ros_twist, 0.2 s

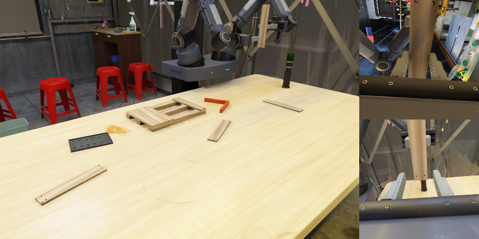R 442 -83 322, -1 100 0, 100 1 0, 52. L 443 11 371, 0 -100 0, 100 0 0, 38. Base. Camera 1283 -1217 477, -71 58 -40, 63 78 0

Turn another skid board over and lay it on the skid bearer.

right_twist: {linear: {x: 0.003, y: 0.040, z: 0.008}, angular: {x: 0.00, y: 0.01, z: 0.04}}
right_gripper: {position: 0.052}
left_twist: {linear: {x: 0.000, y: 0.000, z: 0.000}, angular: {x: 0.00, y: 0.00, z: 0.00}}
left_gripper: {position: 0.030}
cmd_vel: {linear: {x: 0.000, y: 0.000}, angular: {z: 0.00}}
